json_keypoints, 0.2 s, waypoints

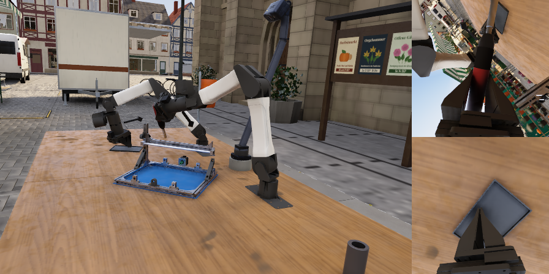R 405 -436 17, -27 -13 -95, -44 90 0, 2. L 319 -183 203, 55 -80 -24, 54 56 -63, 31. Camera 655 1112 408, -39 -90 -21, -92 39 5
{"right": {"points": [438.3, -419.5, 130.8, 410.2, -445.7, 16.6, 400.4, -425.5, 16.6]}, "left": {"points": [253.1, -87.1, 231.7, 332.7, -169.2, 187.2, 305.1, -197.5, 219.5]}}

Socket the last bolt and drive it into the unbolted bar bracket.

{"right": {"points": [438.2, -419.5, 130.9, 409.6, -444.6, 16.7, 400.8, -426.6, 16.6]}, "left": {"points": [253.0, -87.0, 231.5, 330.0, -171.9, 190.3, 307.9, -194.7, 216.2]}}
